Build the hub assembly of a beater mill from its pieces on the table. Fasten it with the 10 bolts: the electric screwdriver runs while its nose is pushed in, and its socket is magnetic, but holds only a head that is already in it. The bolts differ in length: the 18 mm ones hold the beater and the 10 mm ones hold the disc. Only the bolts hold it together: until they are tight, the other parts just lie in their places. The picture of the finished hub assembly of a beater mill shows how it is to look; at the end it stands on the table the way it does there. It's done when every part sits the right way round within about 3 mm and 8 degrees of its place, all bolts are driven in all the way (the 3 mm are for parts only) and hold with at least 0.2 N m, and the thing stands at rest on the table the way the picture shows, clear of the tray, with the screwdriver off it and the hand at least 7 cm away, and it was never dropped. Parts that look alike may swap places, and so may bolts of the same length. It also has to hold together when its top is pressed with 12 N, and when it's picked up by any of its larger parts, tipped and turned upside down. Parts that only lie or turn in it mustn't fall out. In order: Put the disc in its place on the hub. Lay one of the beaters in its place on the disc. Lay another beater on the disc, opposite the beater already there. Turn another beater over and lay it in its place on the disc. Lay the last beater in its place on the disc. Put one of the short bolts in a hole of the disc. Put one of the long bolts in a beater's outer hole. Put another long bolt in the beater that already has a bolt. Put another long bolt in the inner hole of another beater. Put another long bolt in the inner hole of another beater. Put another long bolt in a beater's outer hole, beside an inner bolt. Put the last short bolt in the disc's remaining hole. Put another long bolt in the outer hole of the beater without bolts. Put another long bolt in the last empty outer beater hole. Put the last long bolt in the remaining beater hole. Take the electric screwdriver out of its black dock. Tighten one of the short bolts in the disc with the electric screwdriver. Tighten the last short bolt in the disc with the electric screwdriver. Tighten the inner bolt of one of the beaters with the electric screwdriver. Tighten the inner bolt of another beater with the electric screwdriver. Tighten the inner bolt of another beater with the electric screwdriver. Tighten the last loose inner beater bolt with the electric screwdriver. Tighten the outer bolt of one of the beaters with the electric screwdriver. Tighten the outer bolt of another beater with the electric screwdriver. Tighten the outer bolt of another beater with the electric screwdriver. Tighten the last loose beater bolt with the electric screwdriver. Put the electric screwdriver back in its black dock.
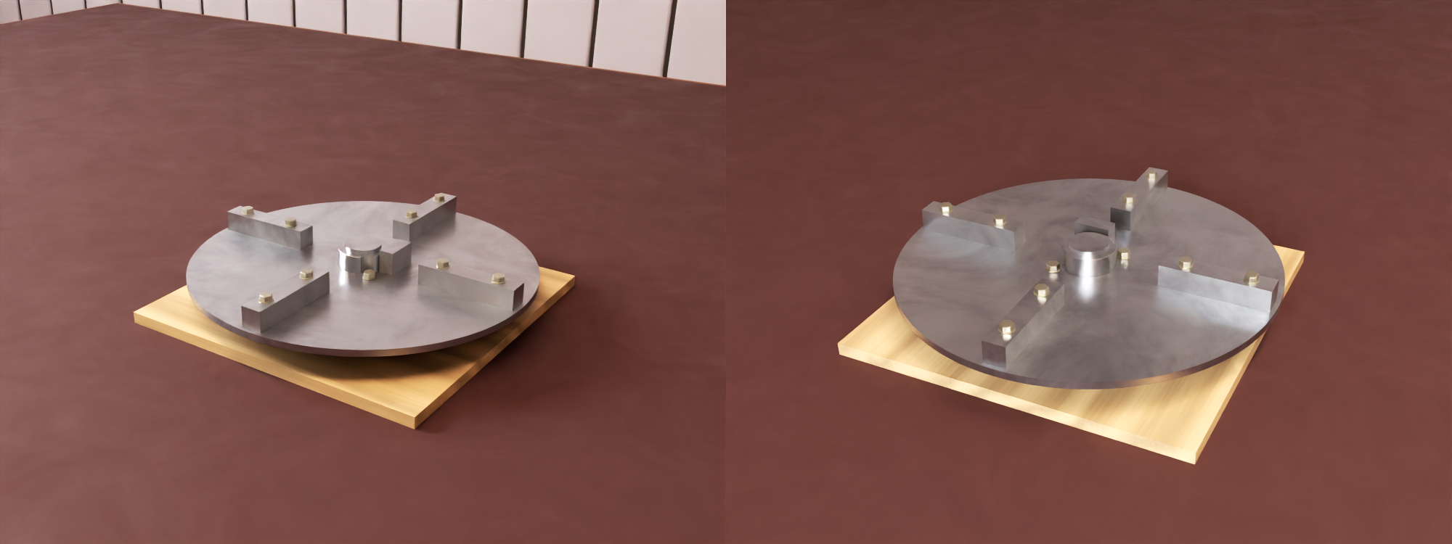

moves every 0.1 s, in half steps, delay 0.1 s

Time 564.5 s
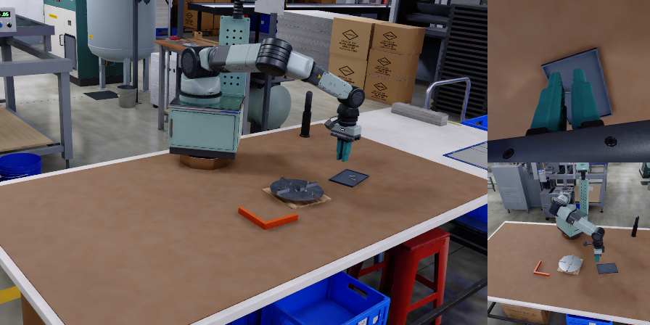C520 R601658710501600501425500566012e530566683

R516502511509464494500
R514502511509466494500
R514504513511464494500
R514508511511464496500
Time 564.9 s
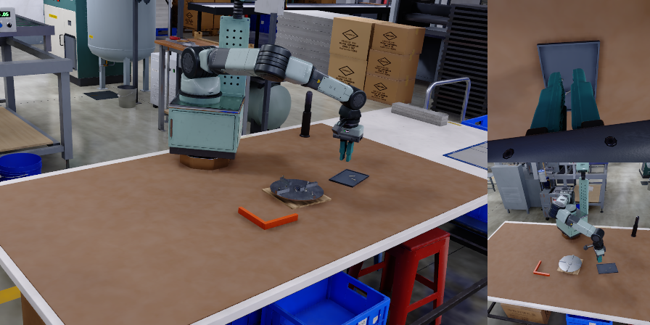C520 R605658713505599510410500544012e529571681

R514514511511464496500
R514516513511464496500
R514518513511464496500e510544502
R514518511513464498500
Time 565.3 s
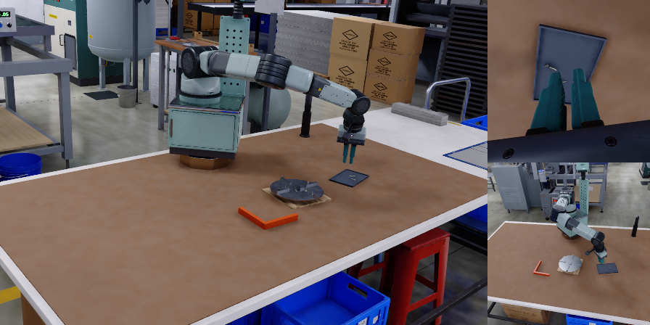C520 R608661715503598519402500518012e531577681

R514518509513464498500
R514518511513464498500
R512518511510466500500
R514518511510464502500
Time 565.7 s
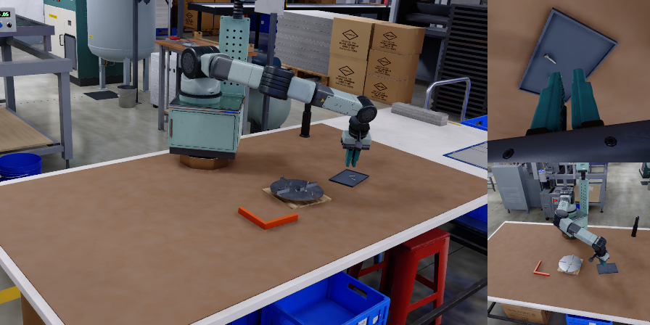C520 R611665717498596529400500492012e534586684

R514518511512464502500
R514520511512464502500
R514520509510466502500
R513520509509468504500
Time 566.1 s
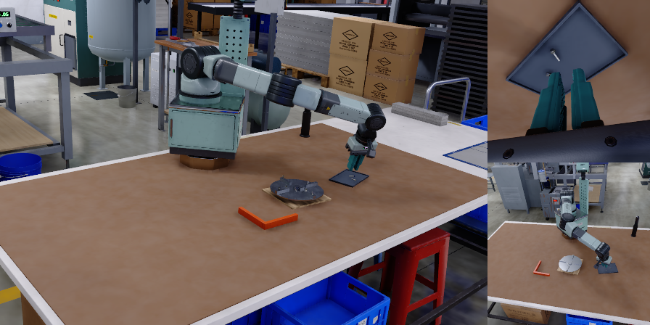C520 R614669720487593535406500465012e541594692

R511522506507474504500
R507522506504482503500
R504518503502490500500
R502512500
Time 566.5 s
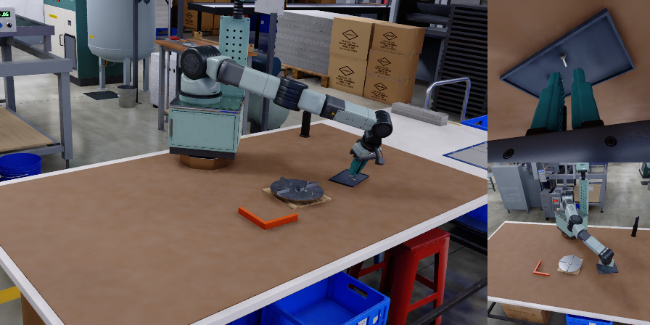C520 R615673721479591536413500450012e548600704

hold
R500502500
hold
hold
